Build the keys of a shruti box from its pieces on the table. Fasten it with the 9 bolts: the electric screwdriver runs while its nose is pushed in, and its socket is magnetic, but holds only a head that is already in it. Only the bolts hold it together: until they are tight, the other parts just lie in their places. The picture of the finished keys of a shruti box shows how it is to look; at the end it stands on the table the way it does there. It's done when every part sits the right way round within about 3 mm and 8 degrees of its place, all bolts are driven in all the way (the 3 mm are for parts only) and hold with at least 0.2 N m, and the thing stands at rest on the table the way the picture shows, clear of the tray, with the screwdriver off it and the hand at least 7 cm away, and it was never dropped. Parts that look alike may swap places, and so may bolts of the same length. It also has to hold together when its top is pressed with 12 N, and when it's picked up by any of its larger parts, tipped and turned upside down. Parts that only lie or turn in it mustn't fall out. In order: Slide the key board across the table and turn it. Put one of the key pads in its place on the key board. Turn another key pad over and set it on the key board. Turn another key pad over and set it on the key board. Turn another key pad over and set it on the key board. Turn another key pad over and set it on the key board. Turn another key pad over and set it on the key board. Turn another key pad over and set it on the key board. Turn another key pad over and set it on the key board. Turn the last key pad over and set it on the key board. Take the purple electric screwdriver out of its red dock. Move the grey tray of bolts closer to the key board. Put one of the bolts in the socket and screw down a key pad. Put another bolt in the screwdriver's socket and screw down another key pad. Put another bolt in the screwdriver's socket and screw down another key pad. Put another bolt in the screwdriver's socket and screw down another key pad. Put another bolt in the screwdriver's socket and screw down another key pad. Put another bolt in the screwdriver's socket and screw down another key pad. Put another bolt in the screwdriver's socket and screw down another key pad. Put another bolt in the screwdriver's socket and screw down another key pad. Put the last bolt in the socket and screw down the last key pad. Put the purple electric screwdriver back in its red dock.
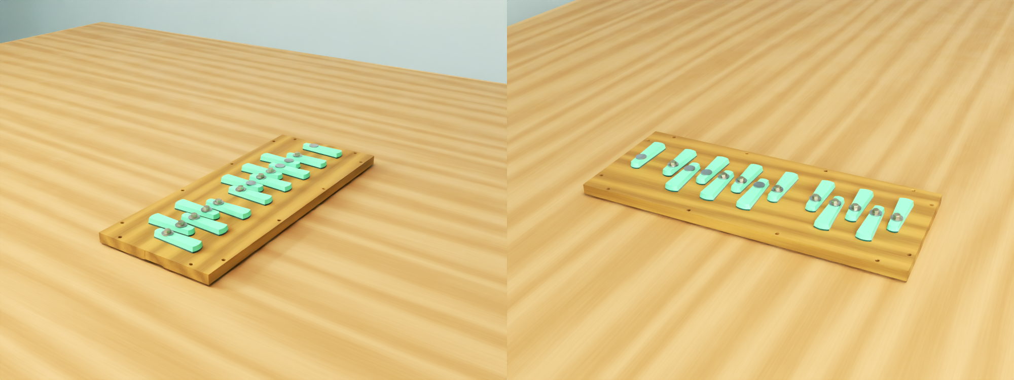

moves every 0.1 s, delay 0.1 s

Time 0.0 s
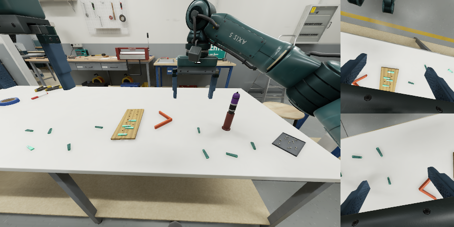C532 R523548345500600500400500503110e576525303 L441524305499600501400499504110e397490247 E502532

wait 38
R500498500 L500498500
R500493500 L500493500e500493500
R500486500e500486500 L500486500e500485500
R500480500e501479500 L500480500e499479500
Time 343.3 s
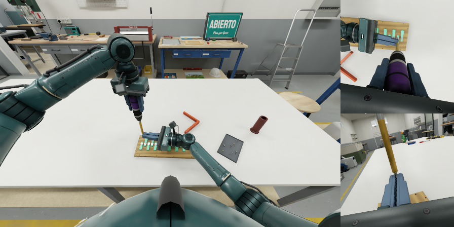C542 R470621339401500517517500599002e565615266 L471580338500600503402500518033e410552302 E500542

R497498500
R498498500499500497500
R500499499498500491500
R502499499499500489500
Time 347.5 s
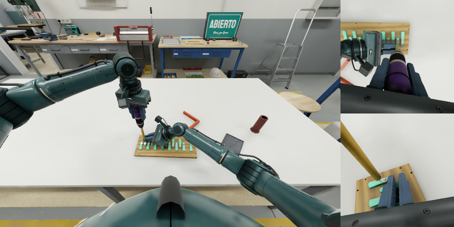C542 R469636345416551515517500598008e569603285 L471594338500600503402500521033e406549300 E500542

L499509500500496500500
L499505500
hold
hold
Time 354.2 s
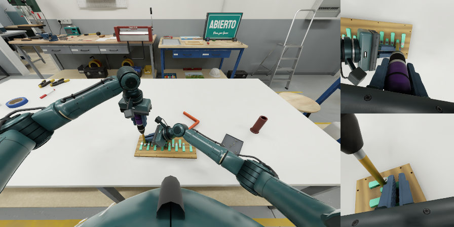C542 R469637345416551515518500598008e569603284 L471601338500600502402500518033e409566299 E500542

L500504500
hold
L499505500
hold
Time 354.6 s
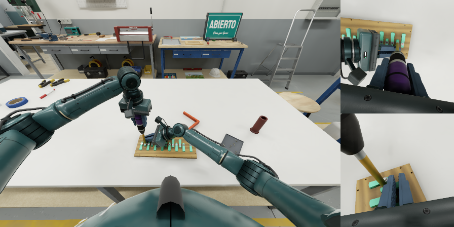C542 R469637345416551515518500598008e569603284 L471602338500600503402499518033e409566299 E500542

hold
L500504501
hold
hold
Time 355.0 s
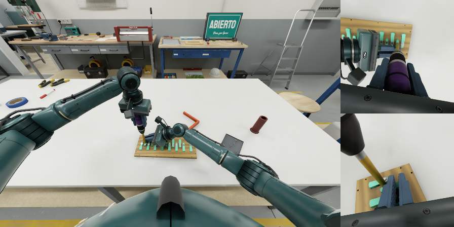C542 R469637345416551515517500598008e569603284 L471602338500600502402500518033e409566299 E500542

L500504500
hold
L500505500
hold
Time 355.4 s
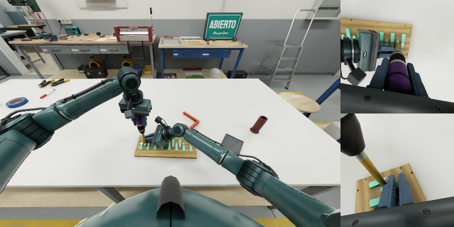C542 R469637345416551515517500598008e569603284 L471602338500600503402499518033e409566299 E500542

hold
hold
hold
hold
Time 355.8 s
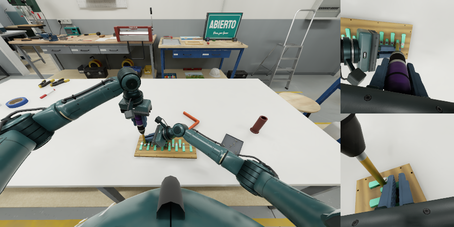C542 R469637345416551515517500598008e569603284 L471602338500600503402499518033e409566299 E500542

L500505501
hold
hold
hold
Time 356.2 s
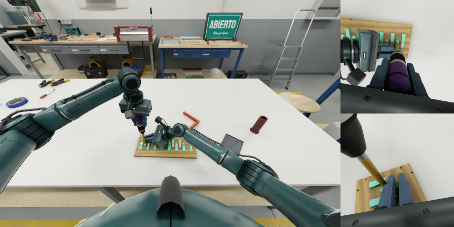C542 R469637345416551515517500598008e569603285 L471602339500600502402499518033e409566299 E500542

hold
hold
L499505500
hold
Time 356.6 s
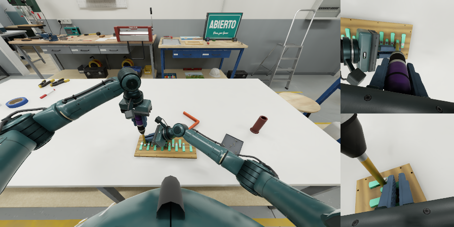C542 R469637345416551515517500598008e569603285 L471602339500600502402499518033e409566299 E500542

L500504500
hold
hold
hold
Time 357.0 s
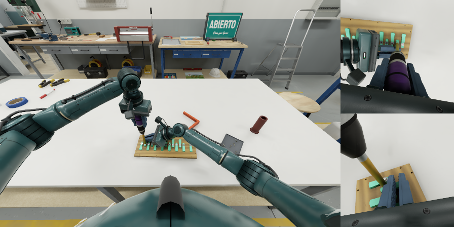C542 R469637345416551515517500598008e569603285 L471603338500600503402499517033e409566299 E500542

L500505501
hold
L500504500
hold
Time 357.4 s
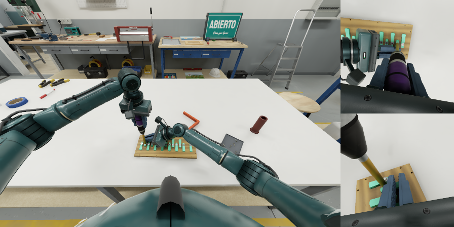C542 R469637345416551515517500598008e569603285 L471603339500600502402499518033e409567299 E500542

hold
L499505501
hold
L500504500
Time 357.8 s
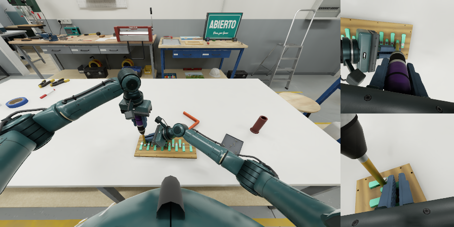C542 R469637345416551515517500598008e569603285 L471603339500600502402500518033e409567299 E500542

L500504500
hold
hold
L500505500
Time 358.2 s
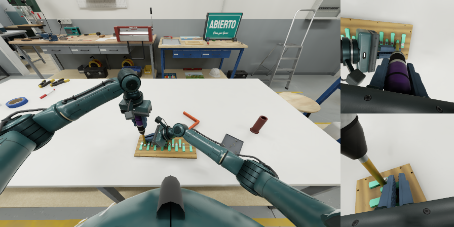C542 R469637345416551515517500598008e569603285 L471603338500600503401500517033e409567299 E500542

hold
hold
hold
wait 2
Le523548491
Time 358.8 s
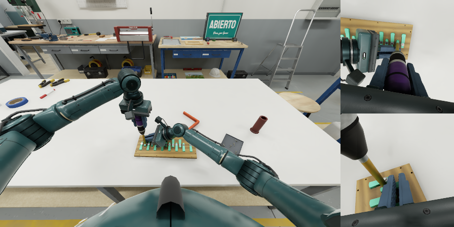C542 R469637345416551515517500598008e569603285 L471603338500600503402499517033e409567299 E500542

hold
hold
hold
hold
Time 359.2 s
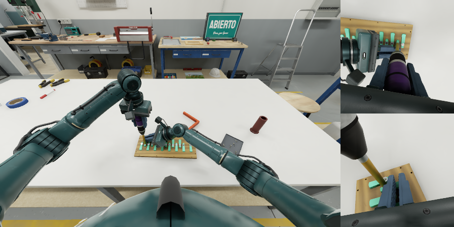C542 R469638345416551515517500598008e569603284 L471603338500600503402499517033e415579297 E500542

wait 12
L500504500
R500503500 L500503500e497497500
L500500500
R501503500 L500498501e496493502
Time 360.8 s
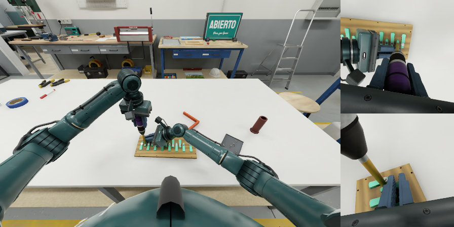C542 R469638345415551515517500598008e569603284 L471603338500600503402499517033e414577297 E500542

L500495501
L499492500e495489503
L500484500e495483505
L501478500500499500500e496479506
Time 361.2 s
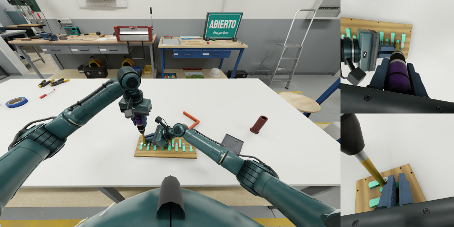C542 R469637345415551515518500598008e569603284 L471599338500600503402500517033e412572299 E500542

R501501500 L503475501500496500500e498475508
R501496500 L506472501500493500500e499470509
R503489500502499498500 L508472500500492500500e501470508
R507483498506496497500 L508472500500492500500e502472507
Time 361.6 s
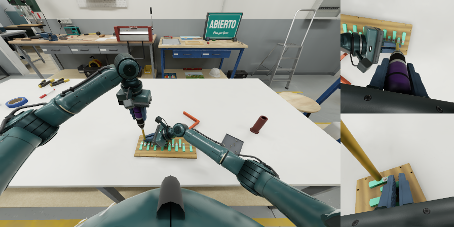C542 R469636345416552515517499598008e570602285 L473589338500600502401500510033e412560302 E500542

R516486496512491494500 L506477500500493500500e502478505
R526492494520485490500 L505484500500495500500e502485503
R533497493525480486500 L503491500500497500500
R536501493526478485500
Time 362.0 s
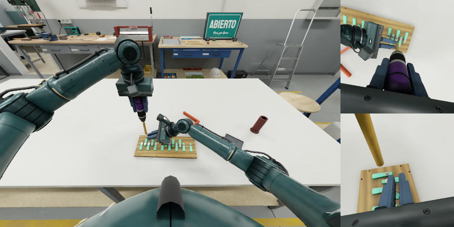C542 R480631342421560514494470595008e581598286 L475580338500600502400500500033e413553304 E500542

R537501493526476485500 L500499500
R537502493526474485500
R537502493525473485500
R538502493524472485500
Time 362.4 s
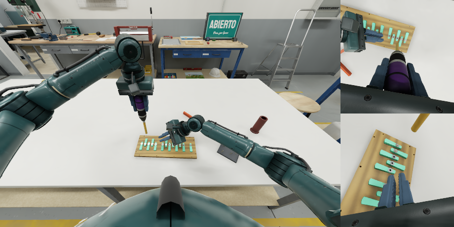C542 R497632339432572512451443566008e593592286 L475580338500600502400500500033e414553304 E500542

R537502493522472486500
R538501494521471486500e524481499
R539501494520469486500
R539501493519468486500
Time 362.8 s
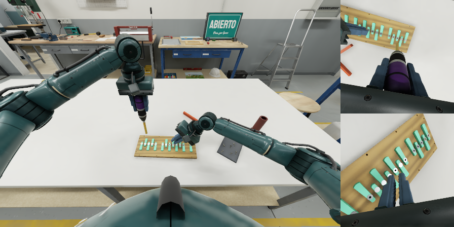C542 R512632337442581510422442524008e604584285 L475580338500600502400500500033e414553304 E500542

R538501493518467486500
R538501494516467487500
R538500494515466487500
R538501493514465487500
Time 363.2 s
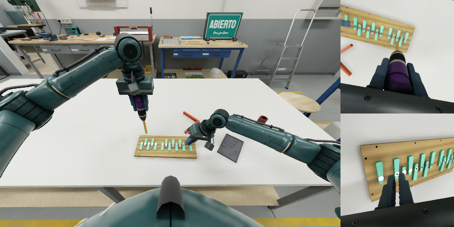C542 R529632334456589507414460467008e612577282 L475580338500600502400500500033e414553304 E500542

R538500494513465487500
R539499494511465487500e515482493
R538499493510464488500
R537498493508463488500
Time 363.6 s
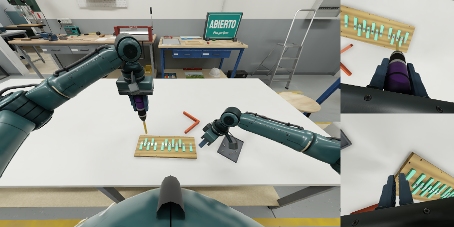C542 R546632331470595505440485422008e619570278 L475580338500600502400500500033e414553304 E500542

R538499493507463488500
R539500494506463488500
R539500494504462489500
R539499494502462489500
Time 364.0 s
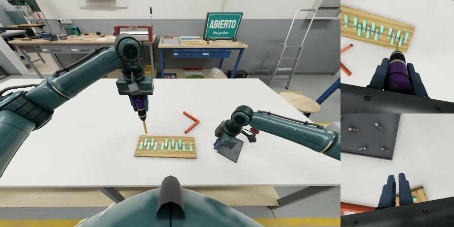C542 R565632327488599502499502400008e624565274 L475580338500600502400500500033e414553304 E500542

R535502494501467490500
R529506495500472492500
R518508497500481495500
R508508498500491497500
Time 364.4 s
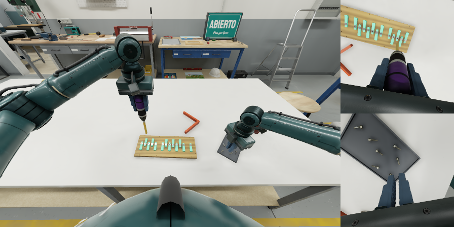C542 R577633325499600499538500407008e627563270 L475580338500600502400500500033e414553304 E500542

R502506499500497499500
hold
hold
hold
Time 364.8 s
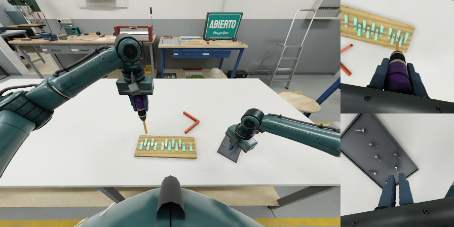C542 R578635325500600500542500409008e627563270 L475580338500600502400500500033e414553304 E500542

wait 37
R500502499500501500500
R500505499500502500500
R500510499500503500500
R500514500500503500500
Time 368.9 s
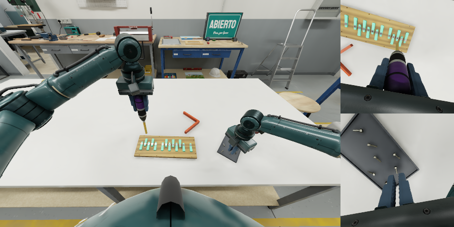C542 R578639325500600500539500408008e626564270 L475580338500600502400500500033e414553304 E500542

R500513500500503500500e498502503
R500511500
R500508500
R500505499
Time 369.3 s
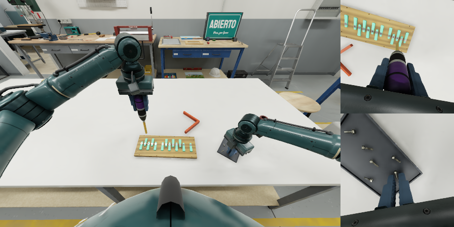C542 R578642325500600499537499407008e625565271 L475580338500600502400500500033e414553304 E500542

R500502500
hold
R500502500500500500492
hold
hold
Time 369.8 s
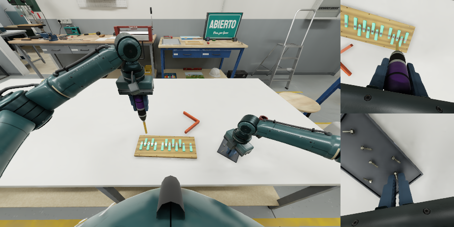C542 R578643325500600500537500407002e625565271 L475580338500600502400500500033e414553304 E500542

hold
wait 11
R500501499 Le498496499
R500497499
R499491500500501500500 L500498499e496494499
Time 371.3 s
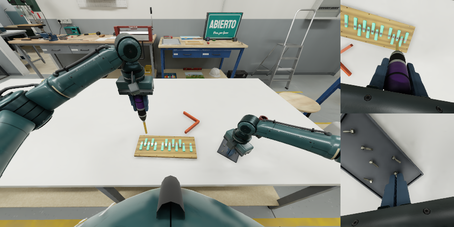C542 R578644325500600500537500407002e625565271 L475581338500600502400500500033e413553304 E500542

R496484501500505502500
R491481501499510504500
R481486502498519508500 L501498500501500499500
R472493504498527512500
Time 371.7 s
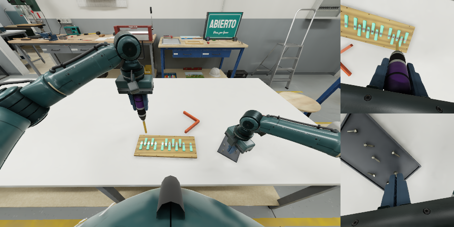C542 R575635325495600499526500403002e626564271 L475579338500600503400500500033e413550304 E500542

R468497504496531514500 L500500500500500500500
R466498503494532515500e495505504
R466498503492532515500
R467498504490533515500
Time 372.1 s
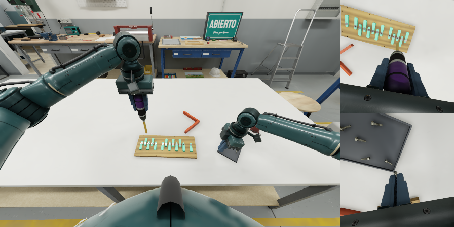C542 R561635327474597499479494402002e624567273 L476580338500600503400500500033e412550304 E500542

R467497505488532515500
R467496505486531516500
R467496504484530515500
R467496504483529515500
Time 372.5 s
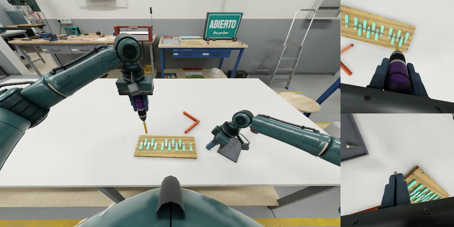C542 R544633329450586499438462431002e621572275 L475580338500600503400500500033e412550304 E500542

R467496504482528515500
R468496504480527515500e491510504
R468496504478526515500
R468496504476524515500
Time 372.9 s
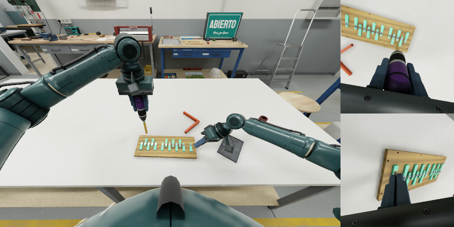C542 R531632331433574499429436471002e616578276 L476580338500600503400500500033e412551304 E500542

R468496504475523515500
R468495503474521515500
R468494503473520515500
R469494504472518515500
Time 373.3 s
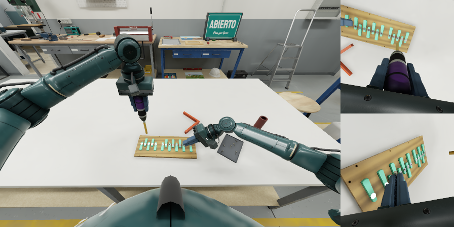C542 R517630332417556499445420523002e610585278 L475580338500600503400500500033e412551304 E500542

R469495505471516515500e483515505
R469495505470515515500
R470494504469513514500
R470494504468511515500
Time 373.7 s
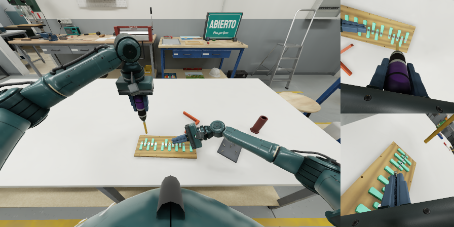C542 R501627335406533499477436573002e601592280 L475580338500600503400500500033e412550304 E500542

R470494505468509515500
R470495504468507515500
R471494504469505514500
R472495504471504512500e469516499
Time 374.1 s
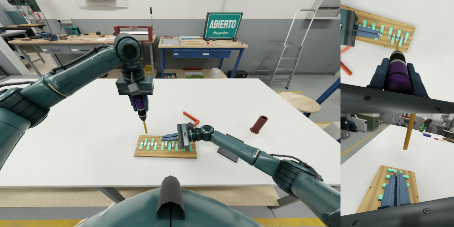C542 R490624337401513499495471596002e589599281 L475580338500600503400500500033e412550304 E500542

R473497503478502509500
R476499501487501506500e474512497
R483500500494501503500
R490500500
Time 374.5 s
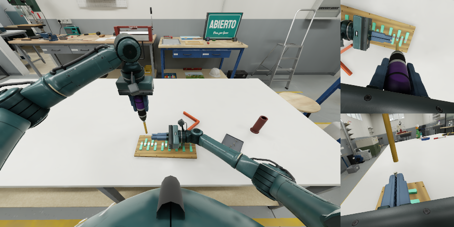C542 R478623338400500499499500600002e578604281 L476580338500600503400500500033e413550304 E500542

hold
R499500500
R500500500500500500500
hold
hold
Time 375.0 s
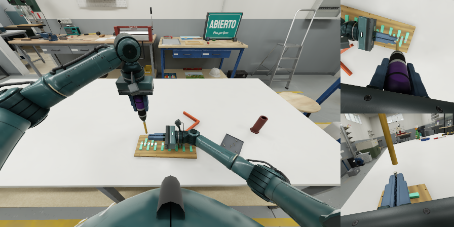C542 R477623338400500500500500600002e577604281 L475580338500600503400500500033e412550304 E500542

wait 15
R499499500
R498497501
R497495502
R497495501
R497496501
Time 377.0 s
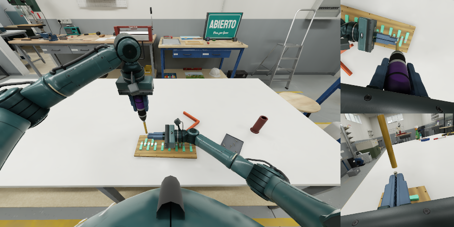C542 R476622338400500500500500600002e576604281 L475580338500600503400500500033e413550304 E500542

R498498501
R498498500
R499497500
R499497500
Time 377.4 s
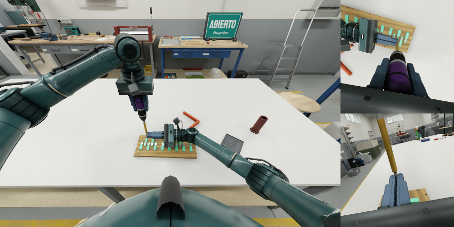C542 R475621339400500500500500600002e576604282 L476580338500600503400500500033e412550304 E500542

R498498500
R497498500
R497498499
R499499499500499497500
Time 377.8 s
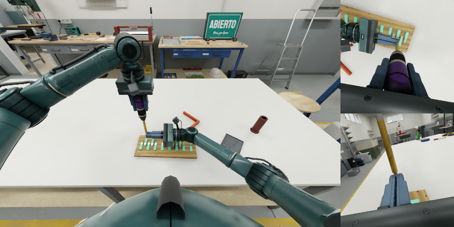C542 R474620339400500500500500600002e576604282 L475580338499600503400499500033e413550304 E500542

R501499499500499490500
R502499499500500488500
R503499500500500493500
R502499500500500497500 L501500500500511499500e496492498
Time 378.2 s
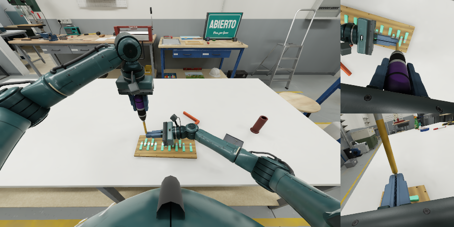C542 R475620338401514500500500600002e581599286 L475580338500600503400500500033e413550304 E500542

Re502497502 L501500499500531500500e492475497
L501500498500545501500e492472497
Re502502502 L500500499500548500500
L501499500500549500500e499497499
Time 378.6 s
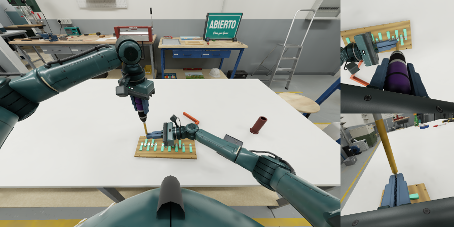C542 R475621338401515500500500600001e581598286 L476581338500600503417498556033e410544303 E500542

L501501499500550501500
R501497501 L501498499500527501500
L500499499500487500500
L499500501500459499500
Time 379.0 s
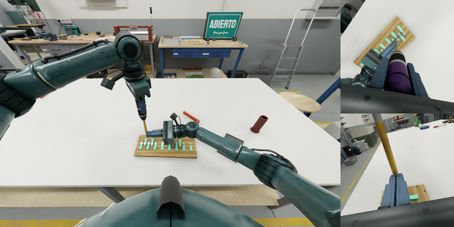C542 R475619338401515500500500600001e582598287 L476579337500600503439498579033e411541303 E500542

L499500501500451499500e498498499
R500500500 L499500500499462499500
L499499500500482500500
L500500500500496500500
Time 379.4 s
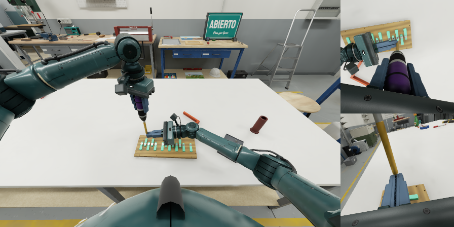C542 R475620338401515500500500600001e582598286 L476580338500600503407499537033e410542303 E500542

hold
L500499499
hold
hold
